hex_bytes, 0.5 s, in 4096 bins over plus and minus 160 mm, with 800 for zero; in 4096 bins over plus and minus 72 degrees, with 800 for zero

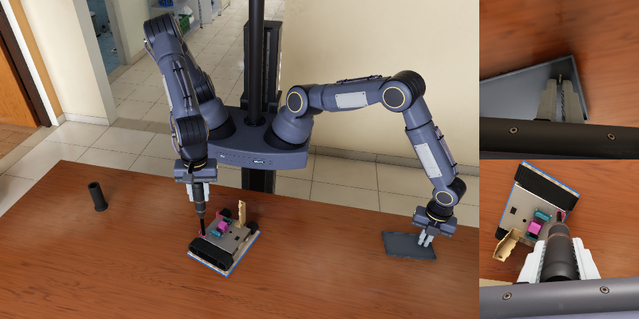R -125 690 700, 0 100 0, -100 0 -2, 32. L 576 900 696, 0 100 0, 87 0 -49, 6. Base. Camera 915, -1 62 78, 100 1 0

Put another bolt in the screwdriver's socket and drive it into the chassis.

802801807800800800FFF800800800800800800FF1800800800
